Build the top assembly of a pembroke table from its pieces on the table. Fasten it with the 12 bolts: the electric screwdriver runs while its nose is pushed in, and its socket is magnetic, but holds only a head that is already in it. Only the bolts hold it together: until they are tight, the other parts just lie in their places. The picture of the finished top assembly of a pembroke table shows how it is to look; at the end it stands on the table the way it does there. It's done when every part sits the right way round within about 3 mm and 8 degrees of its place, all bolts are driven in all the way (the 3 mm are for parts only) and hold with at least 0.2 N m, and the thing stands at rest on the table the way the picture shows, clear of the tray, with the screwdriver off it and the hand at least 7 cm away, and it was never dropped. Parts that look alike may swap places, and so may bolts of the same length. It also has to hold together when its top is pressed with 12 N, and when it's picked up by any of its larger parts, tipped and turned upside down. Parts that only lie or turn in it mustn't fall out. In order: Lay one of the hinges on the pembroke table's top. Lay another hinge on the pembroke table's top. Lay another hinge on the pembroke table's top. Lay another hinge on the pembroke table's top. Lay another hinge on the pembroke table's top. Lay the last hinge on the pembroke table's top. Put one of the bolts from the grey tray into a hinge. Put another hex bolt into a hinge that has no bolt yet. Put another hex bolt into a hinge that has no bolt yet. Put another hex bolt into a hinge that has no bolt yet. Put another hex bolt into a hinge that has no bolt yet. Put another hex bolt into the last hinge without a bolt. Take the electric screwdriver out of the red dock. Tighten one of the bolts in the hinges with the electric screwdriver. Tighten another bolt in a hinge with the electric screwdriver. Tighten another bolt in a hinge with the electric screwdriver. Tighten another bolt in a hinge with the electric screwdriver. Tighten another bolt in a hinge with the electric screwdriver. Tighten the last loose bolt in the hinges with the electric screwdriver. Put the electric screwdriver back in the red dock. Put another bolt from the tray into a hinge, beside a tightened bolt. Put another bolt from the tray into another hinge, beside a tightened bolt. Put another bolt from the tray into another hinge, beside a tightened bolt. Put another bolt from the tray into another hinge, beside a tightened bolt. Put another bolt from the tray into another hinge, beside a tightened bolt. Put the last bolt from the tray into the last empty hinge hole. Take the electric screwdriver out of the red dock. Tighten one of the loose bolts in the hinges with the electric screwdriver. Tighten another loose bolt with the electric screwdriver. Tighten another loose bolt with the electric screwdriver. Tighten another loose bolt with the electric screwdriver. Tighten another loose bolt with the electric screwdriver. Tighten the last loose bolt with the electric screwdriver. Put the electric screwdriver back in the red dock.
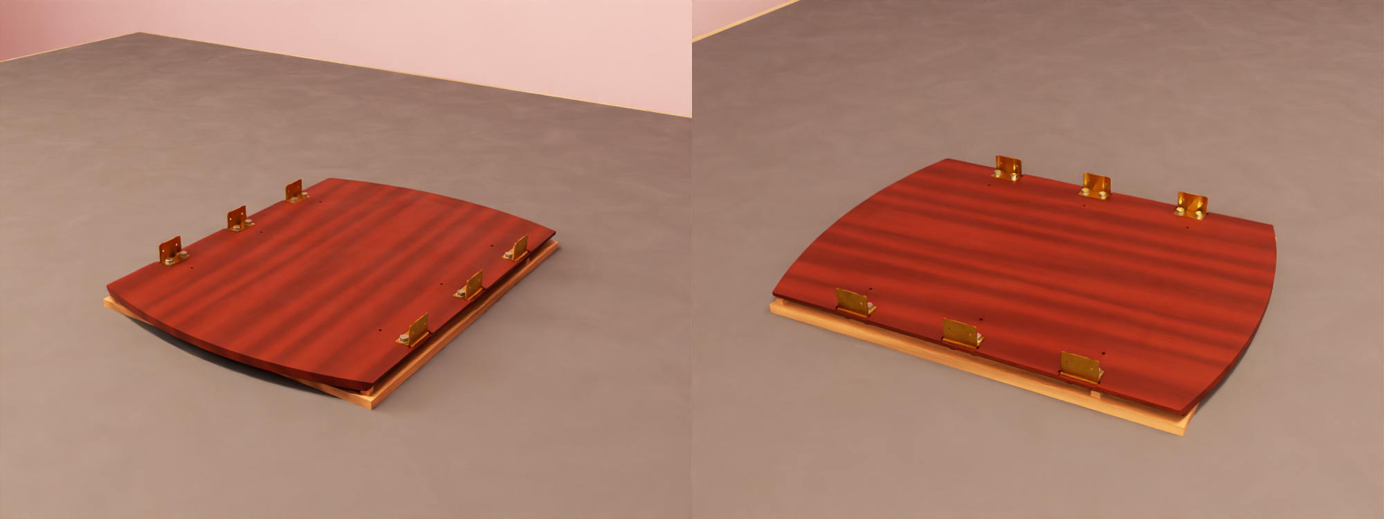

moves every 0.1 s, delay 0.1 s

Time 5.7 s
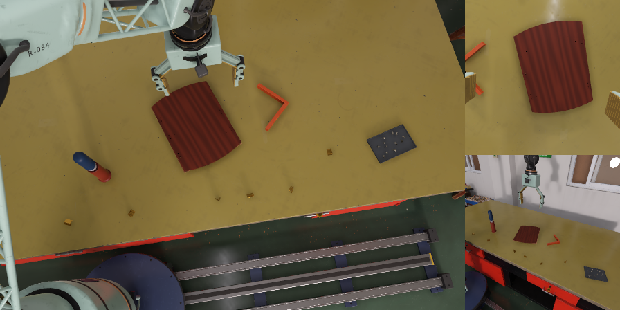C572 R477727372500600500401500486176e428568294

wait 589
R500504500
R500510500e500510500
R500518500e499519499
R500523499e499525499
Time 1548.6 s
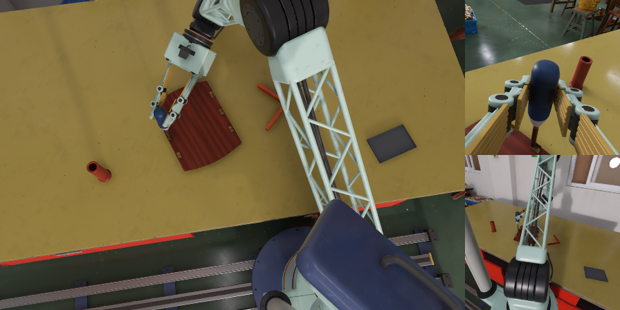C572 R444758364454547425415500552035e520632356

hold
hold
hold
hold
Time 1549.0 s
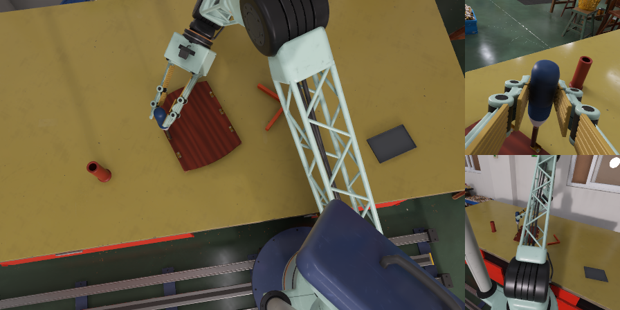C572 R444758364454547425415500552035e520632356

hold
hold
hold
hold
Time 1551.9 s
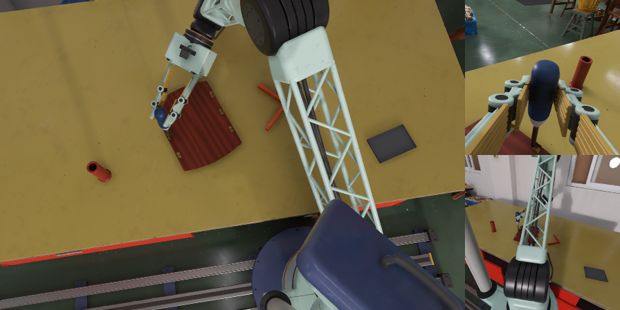C572 R445759364453547425415499552035e520632357

R500503500
R500503500
R500503499
hold
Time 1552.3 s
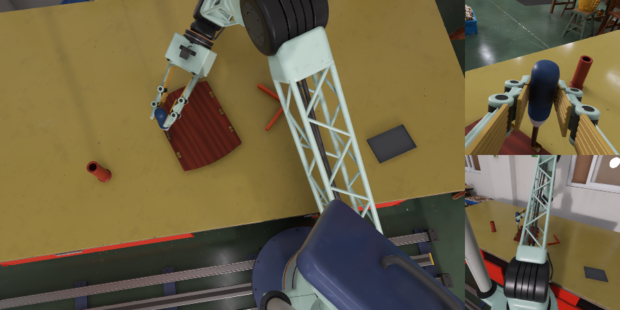C572 R445759364453547425415499552035e520632357

hold
R500503500
hold
hold
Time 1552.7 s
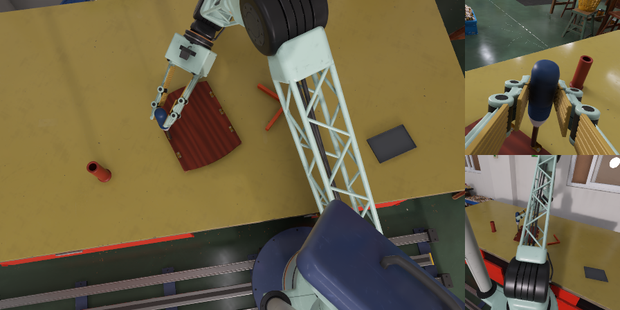C572 R445760364453546425415499552035e520633357

R500503500
hold
R499503500
R499503499
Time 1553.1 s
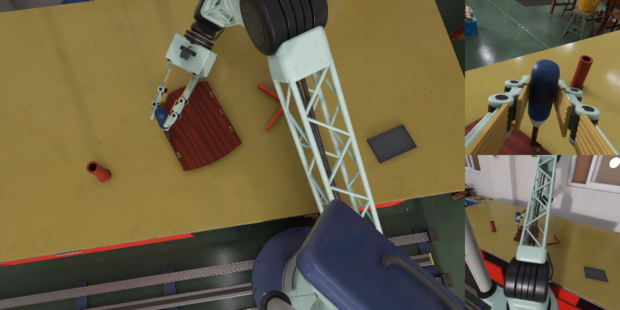C572 R445760364453546425415499552035e520633357

hold
hold
R500503500
hold
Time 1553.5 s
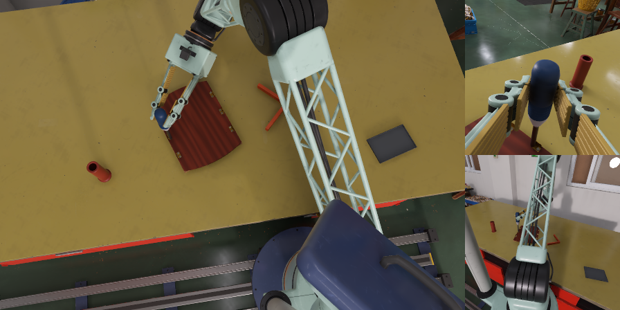C572 R445760364453547425415499552035e520633357

R500503500
hold
hold
R500503500
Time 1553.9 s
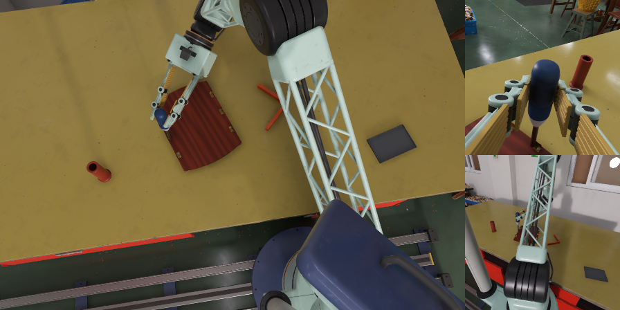C572 R445760364453546425415499552035e520633357

hold
hold
hold
hold
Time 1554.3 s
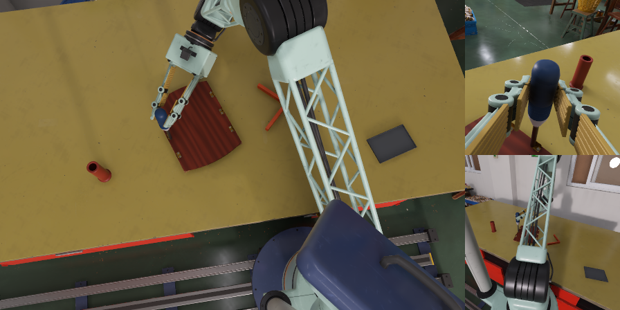C572 R445760364453546425415499552035e520633358

hold
hold
R500503499
hold
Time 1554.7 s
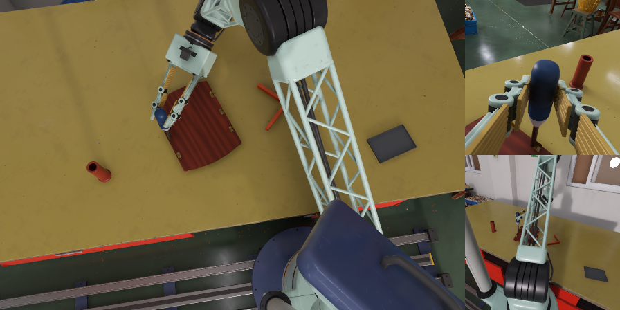C572 R445760364453546425415499552035e520633357

hold
hold
hold
hold
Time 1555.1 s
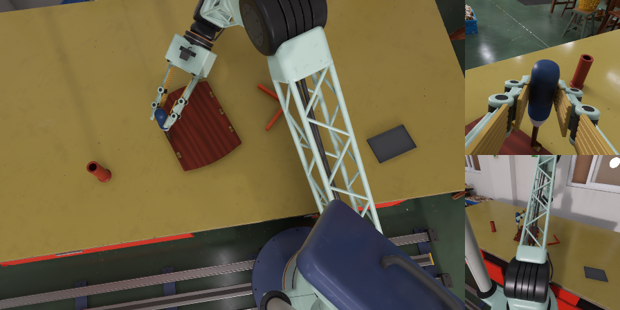C572 R445760364453547425415499552035e520633357

hold
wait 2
R500502500
R502500501
R505498503499500501500
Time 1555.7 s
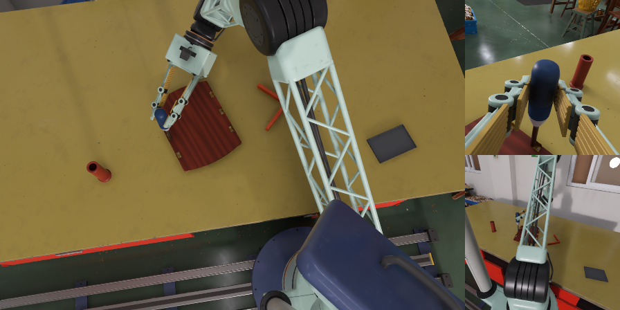C572 R445760364453546425415499552035e520633357

R511500506498500503500
R515502508497500505500
R518504510495500508500
R520505511494500510500
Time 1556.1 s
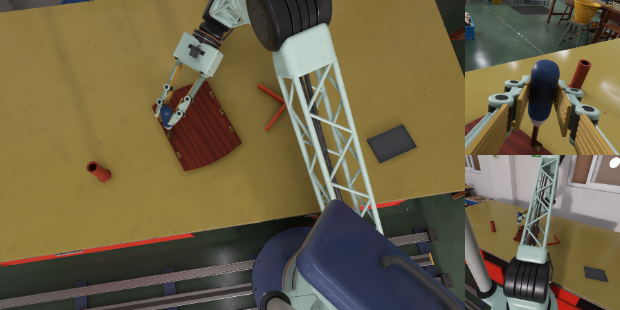C572 R449760366449539423415494553035e523635361

R520506511494500510500
R519506510495499510500
R516506509495498509500
R512505507496498508500
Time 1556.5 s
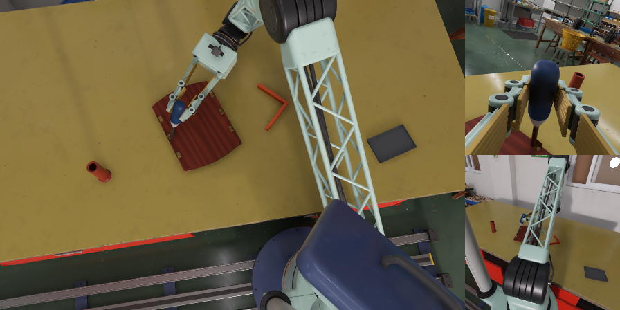C572 R457762371443522421418484555035e529646372

R509504504497499506500
R505502502498500505500
R502500501
R500498500
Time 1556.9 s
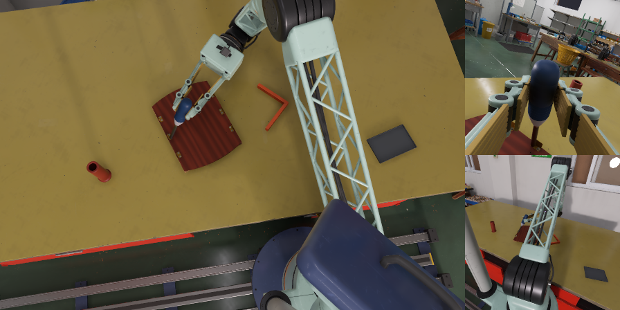C572 R460764373442513419419479555035e531654378

R500497499
R500496500
R501496500
R501495501499500500500
